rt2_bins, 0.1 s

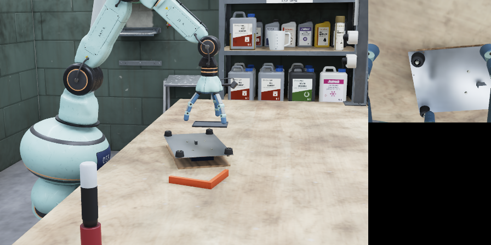R 435 -10 869, 0 -1 -100, -25 -97 1, 142, tips 0 -82 146, 71 41 146, -71 41 146. Base. Camera 685 -1824 1244, -18 96 -21, 98 18 -1

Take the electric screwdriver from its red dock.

0 128 128 128 128 128 128 0 128 128 128 128 128 128 128 128 128 128 120 128
